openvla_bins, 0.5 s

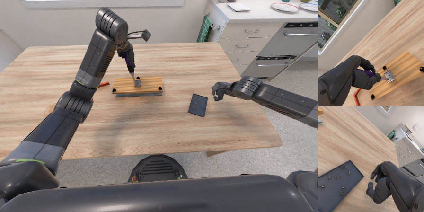R 320 -53 623, 0 53 85, 6 -85 53, 1, tips 17 35 106, 18 59 108, 6 43 74, -10 41 66, -22 39 60. L -146 -210 545, -7 59 80, 7 81 -59, 9, tips 34 -39 120, 25 -62 125, 6 -64 125, -12 -43 57, -22 -42 51. Base. Head -3 53. Camera 555, 0 -53 -85

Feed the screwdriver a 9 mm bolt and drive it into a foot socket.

128 128 128 128 128 128 3 128 128 128 128 128 128 128 128 128 128 128 128 128 128 128 128 128 129 128 128 128 104 116 145 131 127 120 128 128 122 128 129 129 135 128 129 133 128 128 128 128 128
